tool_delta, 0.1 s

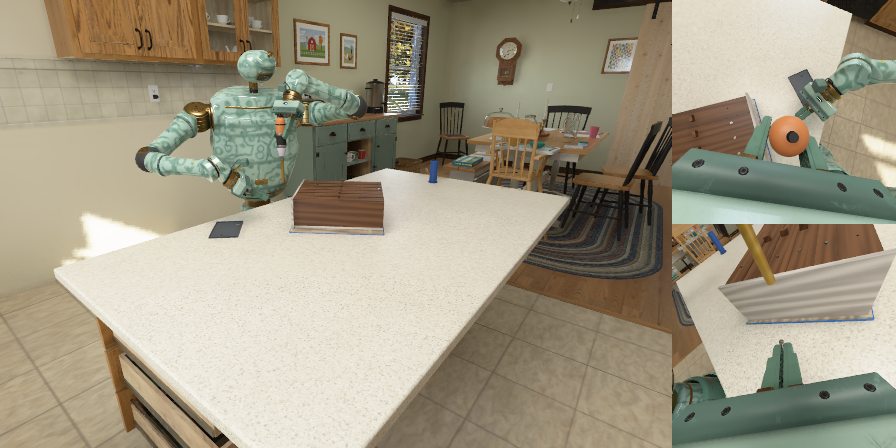R -264 393 1339, 77 57 29, 26 13 -96, 2. L -195 168 1346, -28 85 -45, -84 1 54, 35. Base. Camera 1240, 0 35 94, 100 0 0

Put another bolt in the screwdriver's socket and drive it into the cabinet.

R528493518503525486502 L496521508493500511465 B500500500
